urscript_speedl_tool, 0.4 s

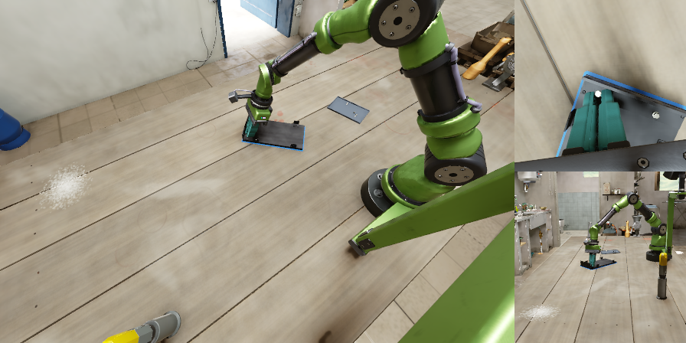R -25 505 476, -27 96 -9, -32 0 95, 6. Camera 531, 0 85 52, 100 0 0

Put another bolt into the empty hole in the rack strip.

speedl(in_tool([0.000, 0.000, 0.000, -0.01, 0.01, 0.00]), a=5)
rq_move(222)
